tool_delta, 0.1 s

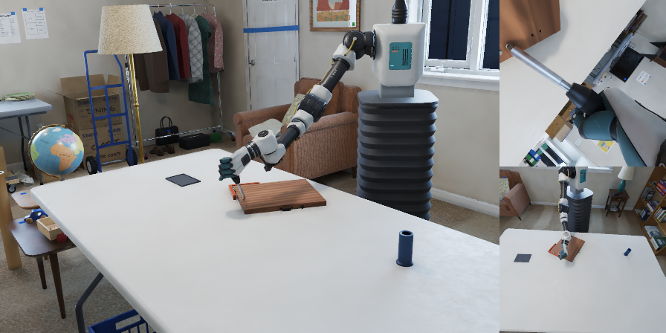R -147 548 1736, -95 27 18, -10 28 -95, 0, tips 35 64 103, 20 38 68, 6 37 67, -9 34 62, -23 34 57. Base. Camera 692, -1 29 96, 100 4 0

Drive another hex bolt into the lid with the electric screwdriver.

R494482500500497504500t499502499i501509489m500508490r500509489l499508494 B500500500
